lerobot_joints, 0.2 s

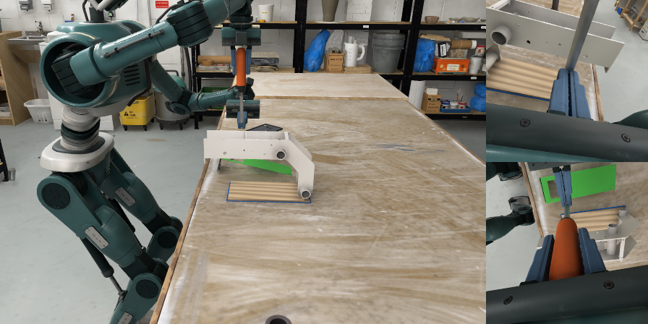R joints 112 10 -87 82 -70 100 -21, 437 12 335, 1 0 -100, 100 8 1, 29. L joints 28 30 -31 101 -75 64 -61, 439 23 164, -1 -97 -24, -100 0 1, 1. Torso joints 356. Base. Camera 487 -1218 560, -3 92 -39, 100 4 0
{"right_j1.pos": 111.7, "right_j2.pos": 10.4, "right_j3.pos": -86.9, "right_j4.pos": 81.8, "right_j5.pos": -70.0, "right_j6.pos": 99.6, "right_j7.pos": -21.0, "right_grip.pos": 26, "left_j1.pos": 27.9, "left_j2.pos": 30.5, "left_j3.pos": -31.5, "left_j4.pos": 100.8, "left_j5.pos": -75.1, "left_j6.pos": 63.7, "left_j7.pos": -61.5, "left_grip.pos": 1, "t1.pos": 355.6, "forward.pos": 0.0, "left.pos": 0.0, "turn_left.pos": 0.0}

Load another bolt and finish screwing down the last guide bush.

{"right_j1.pos": 111.7, "right_j2.pos": 10.4, "right_j3.pos": -86.9, "right_j4.pos": 81.9, "right_j5.pos": -70.1, "right_j6.pos": 99.6, "right_j7.pos": -20.8, "right_grip.pos": 0, "left_j1.pos": 27.9, "left_j2.pos": 30.5, "left_j3.pos": -31.4, "left_j4.pos": 100.8, "left_j5.pos": -75.0, "left_j6.pos": 63.7, "left_j7.pos": -61.5, "left_grip.pos": 0, "t1.pos": 355.7, "forward.pos": 0.0, "left.pos": -0.1, "turn_left.pos": 0.0}
